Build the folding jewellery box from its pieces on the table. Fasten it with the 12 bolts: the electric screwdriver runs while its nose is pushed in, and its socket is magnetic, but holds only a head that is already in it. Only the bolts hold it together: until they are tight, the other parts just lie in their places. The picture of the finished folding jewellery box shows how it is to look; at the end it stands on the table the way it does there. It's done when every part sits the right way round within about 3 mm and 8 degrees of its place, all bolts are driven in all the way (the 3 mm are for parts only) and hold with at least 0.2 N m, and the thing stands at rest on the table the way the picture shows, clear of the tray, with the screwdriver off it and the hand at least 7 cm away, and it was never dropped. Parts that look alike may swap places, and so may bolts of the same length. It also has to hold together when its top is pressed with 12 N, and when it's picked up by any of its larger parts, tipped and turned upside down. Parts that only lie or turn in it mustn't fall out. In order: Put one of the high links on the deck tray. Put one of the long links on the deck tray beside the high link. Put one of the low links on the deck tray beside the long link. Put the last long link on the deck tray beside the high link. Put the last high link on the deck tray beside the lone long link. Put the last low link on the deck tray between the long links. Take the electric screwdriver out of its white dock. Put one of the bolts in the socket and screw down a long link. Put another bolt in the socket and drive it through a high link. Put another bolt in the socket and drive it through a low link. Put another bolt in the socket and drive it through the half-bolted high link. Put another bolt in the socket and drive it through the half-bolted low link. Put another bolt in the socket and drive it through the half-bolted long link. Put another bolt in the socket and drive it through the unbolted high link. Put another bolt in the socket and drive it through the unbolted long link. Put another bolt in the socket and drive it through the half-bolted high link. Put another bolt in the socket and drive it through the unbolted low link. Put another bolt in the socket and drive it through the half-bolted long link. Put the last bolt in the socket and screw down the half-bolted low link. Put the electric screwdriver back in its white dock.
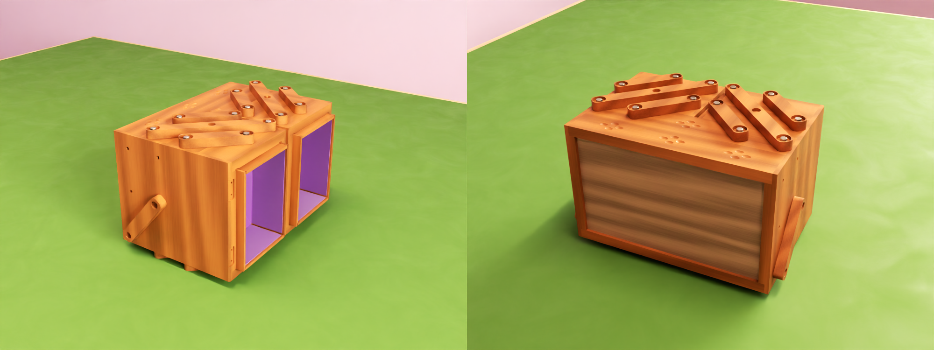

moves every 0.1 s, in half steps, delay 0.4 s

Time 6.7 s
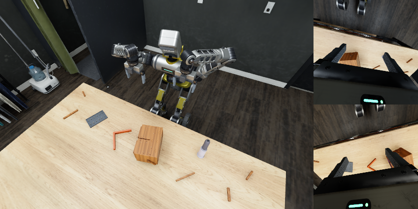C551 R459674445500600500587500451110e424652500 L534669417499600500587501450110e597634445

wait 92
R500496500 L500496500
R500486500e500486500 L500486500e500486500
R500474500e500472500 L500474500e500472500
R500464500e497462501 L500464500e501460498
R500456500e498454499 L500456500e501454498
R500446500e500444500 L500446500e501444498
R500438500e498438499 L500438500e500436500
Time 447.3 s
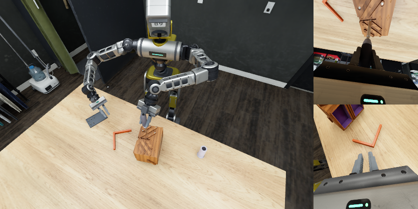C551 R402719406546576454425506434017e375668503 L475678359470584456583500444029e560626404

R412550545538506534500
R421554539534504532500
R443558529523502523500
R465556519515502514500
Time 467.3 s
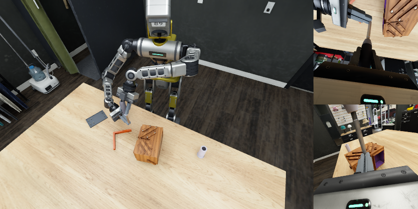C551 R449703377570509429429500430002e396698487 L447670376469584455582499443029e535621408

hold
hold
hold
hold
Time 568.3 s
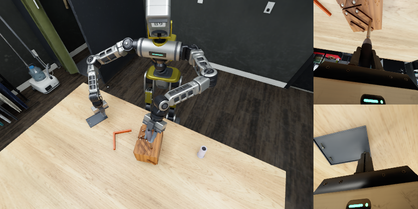C551 R387745424501600498575501566002e376670494 L481684341467583456581500441029e561636402

R544484466466438494500
R542486465464438494500
R544488466462440498500 L500514500
R545488464458442500500
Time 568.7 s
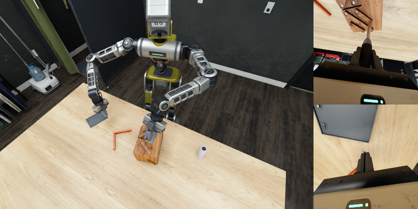C551 R396737417515597484541509591002e375668495 L481685341467583455581500441029e561636402

R545488464457444502500 L500514500
R544488466456446504500
R546488467452448506500 L501516498
R546488467450448509500
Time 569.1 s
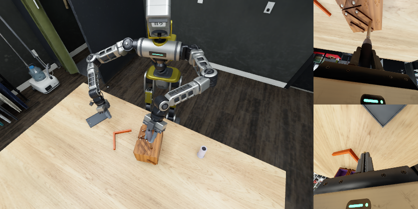C551 R406734410530590469497533594002e376669496 L481685341467583455581500441029e561636402

R544486466449452511500
R542486465448454513500 L498514499
R544486466444456515500
R542486465443460517500
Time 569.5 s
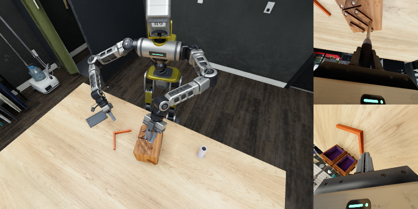C551 R416731402544578455461562569002e377673496 L481686341467583455581500441029e561636402

R542486465442464519500 L500514500
R542486465440466518500
R541484466439468519500 L501514498500500500500
R541482466437472523500
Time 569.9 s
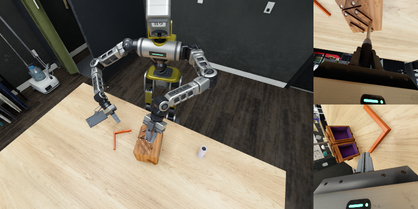C551 R426727395555562444438575522002e380679495 L481686341467583455581500441029e561636402

R540480468436476525500
R539478470436480525500 L498514499
R536474471436484525500
R536470471437486523500
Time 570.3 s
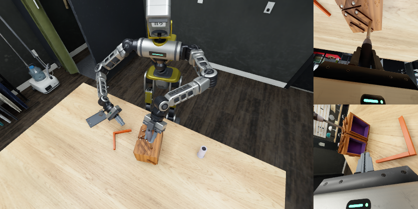C551 R435724388564543436429564472002e386689493 L481686341467583455581500441029e561636402

R532462477448490520500
R525458482463496515500 L500516500
R513462489479498508500
R506472494 L501516498
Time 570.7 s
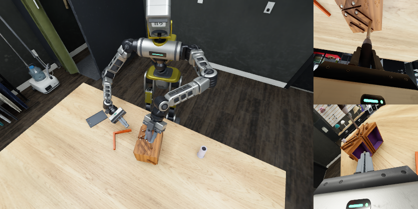C551 R444719381569522430427528437002e397700491 L481686341467583455581500441029e561636402

R501484498
hold
R500502500500500500500 L499514497
hold
